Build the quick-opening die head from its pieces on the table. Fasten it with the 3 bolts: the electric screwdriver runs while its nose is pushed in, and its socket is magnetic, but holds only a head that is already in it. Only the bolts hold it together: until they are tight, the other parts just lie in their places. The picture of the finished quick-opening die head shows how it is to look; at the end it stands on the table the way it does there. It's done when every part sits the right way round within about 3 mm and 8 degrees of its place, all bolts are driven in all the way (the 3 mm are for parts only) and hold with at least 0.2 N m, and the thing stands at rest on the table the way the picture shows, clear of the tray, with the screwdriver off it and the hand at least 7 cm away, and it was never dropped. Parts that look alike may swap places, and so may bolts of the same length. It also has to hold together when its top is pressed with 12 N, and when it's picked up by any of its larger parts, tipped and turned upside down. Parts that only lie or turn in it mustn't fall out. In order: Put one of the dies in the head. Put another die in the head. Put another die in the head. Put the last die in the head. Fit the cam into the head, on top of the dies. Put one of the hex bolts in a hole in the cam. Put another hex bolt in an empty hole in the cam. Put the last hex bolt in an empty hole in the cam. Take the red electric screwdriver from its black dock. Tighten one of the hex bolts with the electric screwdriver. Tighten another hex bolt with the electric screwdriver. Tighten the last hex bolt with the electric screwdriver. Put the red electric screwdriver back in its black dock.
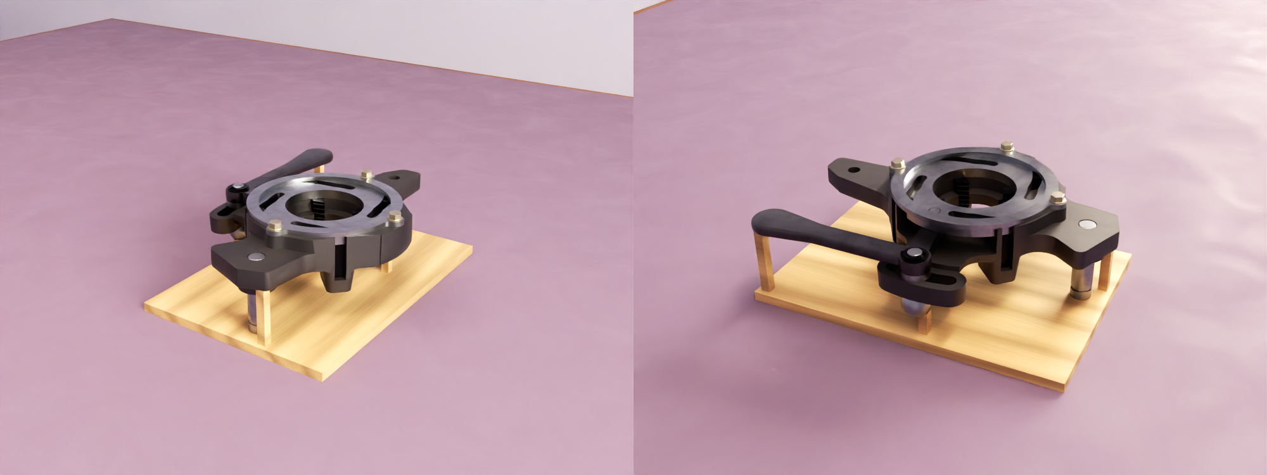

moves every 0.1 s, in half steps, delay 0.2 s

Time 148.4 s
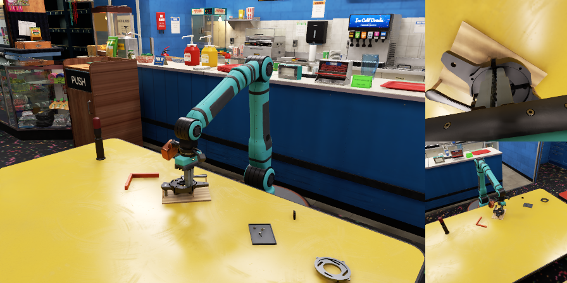C519 R476653553499600498439498421004

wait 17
R502502501500500500514
R502502501500500500506
hold
R503502503
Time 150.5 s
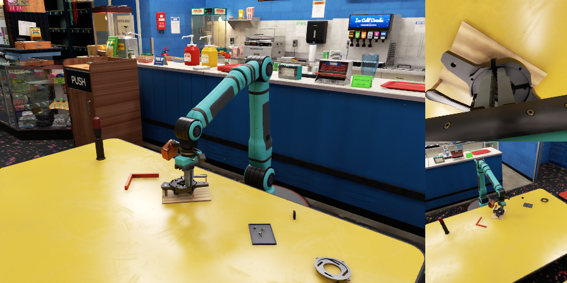C519 R476653552499600498439498421016

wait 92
R502500501
R502488501
R504472502500498500500
R512458498498486499500
R519450495500472500500
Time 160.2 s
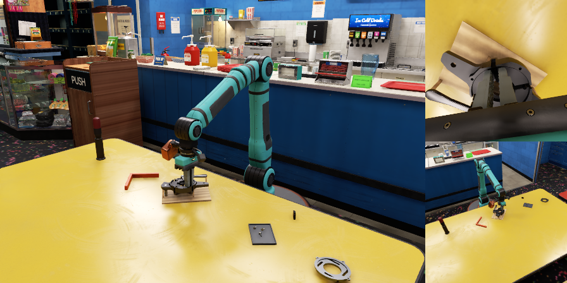C519 R476653553499600498439498421010

R536460487500448500500
R552476480500424500509
R564492477500408500500
R568502476500398500500
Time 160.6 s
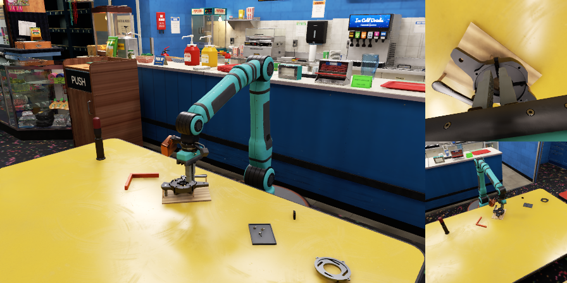C519 R478647552499600498449498414010

R570504477500396500500
R569504479501394498500
R569504479501394498500
R570506477499394497500
